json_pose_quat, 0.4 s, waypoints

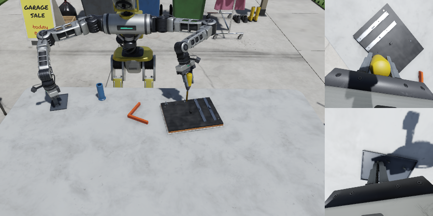R 446 -420 15, -1 0 -100, -80 -61 0, 5. L 432 377 163, 26 26 -93, 71 -70 1, 37. Base. Camera 1570 228 978, -75 0 -66, -1 100 0
{"right": {"position": [0.446, -0.420, 0.015], "rotation": [0.001, -0.896, 0.444, 0.003], "gripper": 0.005}, "left": {"position": [0.432, 0.377, 0.163], "rotation": [0.069, -0.906, -0.380, -0.175], "gripper": 0.037}, "base": [0.000, 0.000, 0.000]}

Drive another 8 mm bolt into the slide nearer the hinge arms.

{"right": {"gripper": 0.000}, "left": {"position": [0.431, 0.378, 0.161], "rotation": [0.072, -0.906, -0.380, -0.172], "gripper": 0.027}}
